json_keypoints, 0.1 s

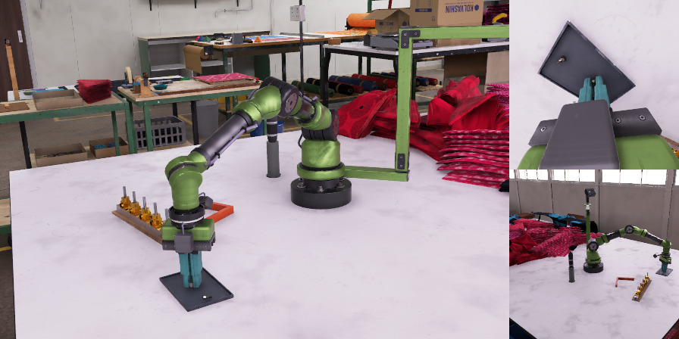R 564 -111 15, 0 0 -100, 23 -97 0, 8. Camera 1451 399 540, -89 -36 -29, -37 93 -4
{"arm": {"points": [564.2, -110.7, 135.5, 560.4, -97.1, 15.5, 567.0, -124.7, 15.5]}}

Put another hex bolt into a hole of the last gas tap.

{"arm": {"points": [564.1, -110.7, 141.5, 561.4, -101.2, 21.5, 566.0, -120.6, 21.5]}}
